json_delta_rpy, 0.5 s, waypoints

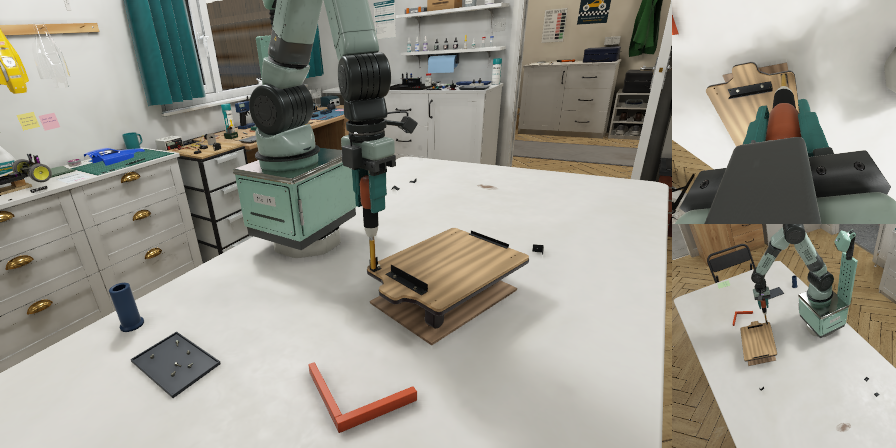R 325 -161 234, 0 1 -100, -95 31 0, 34. Camera 717 -763 517, -57 71 -41, 80 59 -8

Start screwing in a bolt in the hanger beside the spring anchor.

{"arm": {"position": {"x": 0.1, "y": 0.0, "z": 4.5}, "rotation": {"roll": -0.3, "pitch": -0.1, "yaw": 0.0}, "grip": 0.00}}
